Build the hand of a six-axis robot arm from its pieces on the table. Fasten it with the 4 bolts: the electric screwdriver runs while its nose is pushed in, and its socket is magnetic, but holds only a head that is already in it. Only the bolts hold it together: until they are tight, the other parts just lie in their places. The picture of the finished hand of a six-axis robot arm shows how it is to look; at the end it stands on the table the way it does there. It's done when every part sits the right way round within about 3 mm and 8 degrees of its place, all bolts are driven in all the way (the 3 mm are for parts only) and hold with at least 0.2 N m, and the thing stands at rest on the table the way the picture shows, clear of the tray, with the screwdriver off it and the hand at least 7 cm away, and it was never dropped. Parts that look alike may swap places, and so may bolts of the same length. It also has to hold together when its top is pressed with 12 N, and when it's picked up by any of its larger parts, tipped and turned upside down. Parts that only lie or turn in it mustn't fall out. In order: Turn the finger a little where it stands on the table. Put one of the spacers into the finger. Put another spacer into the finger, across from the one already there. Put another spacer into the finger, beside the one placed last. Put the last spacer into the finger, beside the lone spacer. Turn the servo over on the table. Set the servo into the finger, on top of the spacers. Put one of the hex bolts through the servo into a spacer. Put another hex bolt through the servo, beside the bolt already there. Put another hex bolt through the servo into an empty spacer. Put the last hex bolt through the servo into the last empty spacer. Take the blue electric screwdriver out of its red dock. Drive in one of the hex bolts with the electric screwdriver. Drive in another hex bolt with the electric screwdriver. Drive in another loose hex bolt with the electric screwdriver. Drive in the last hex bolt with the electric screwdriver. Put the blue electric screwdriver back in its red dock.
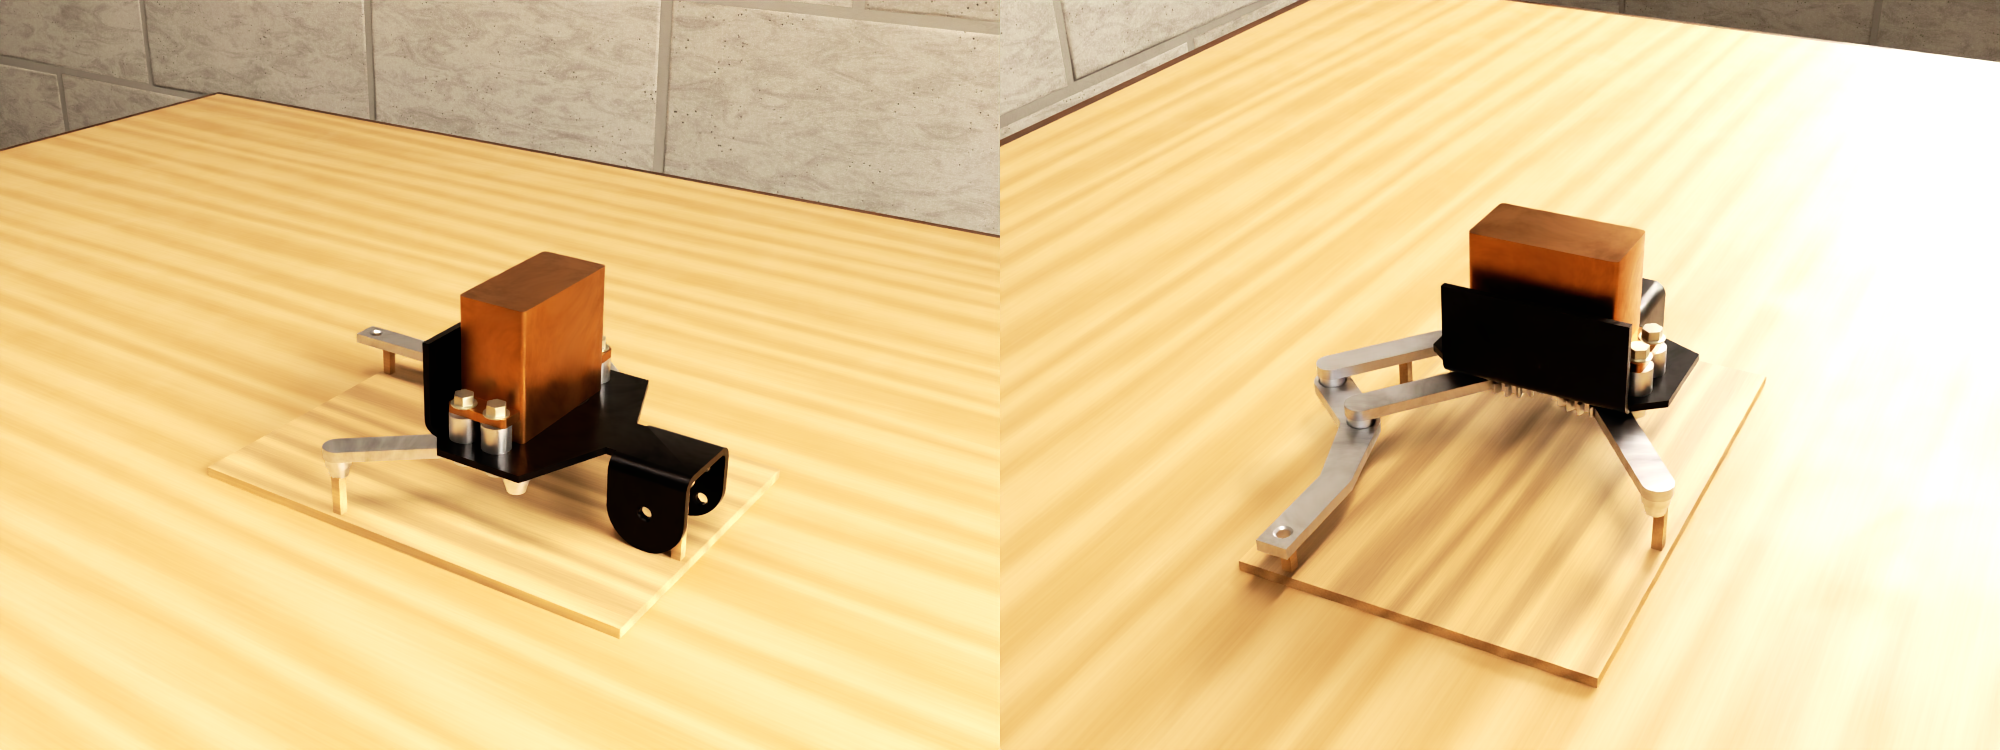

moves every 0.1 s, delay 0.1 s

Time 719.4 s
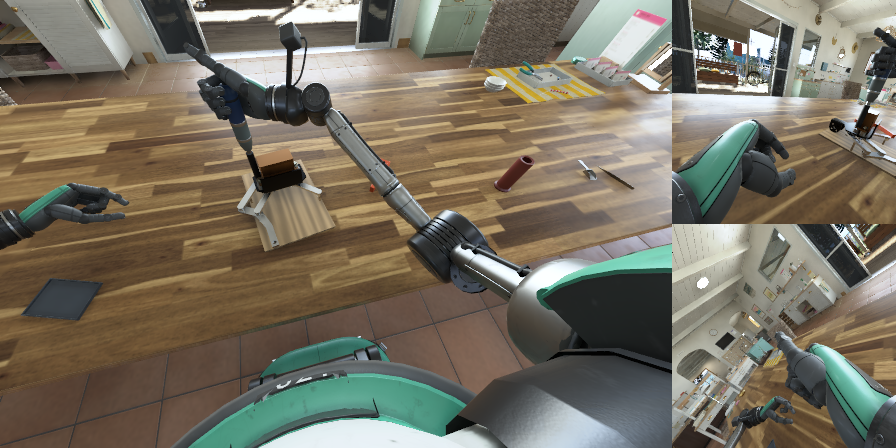C556 R439553349413506451451498587000t566595580i522535565m505536571r489532567l471546576e548581293 L378607331578559519503528404007t514469624i515437625m507456574r490460566l479461559e387570233 E486549

R501505501m500503494
hold
R500505501
R500505501
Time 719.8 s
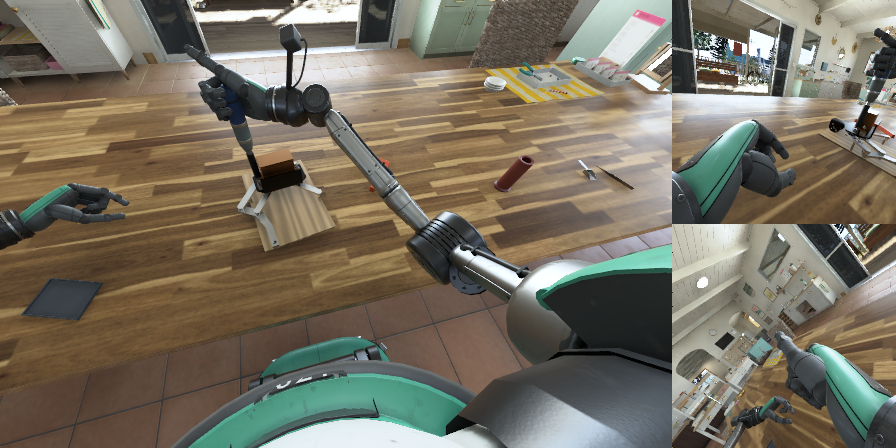C556 R439553349413506451451498587000t566595580i522535564m505536570r489531567l471545575e548581293 L378607331578559519503528404007t514469624i515437625m507456574r490460566l479461559e387570233 E486549

hold
R501505501
hold
R501506501
hold
Rr499502495
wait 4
Re491507491
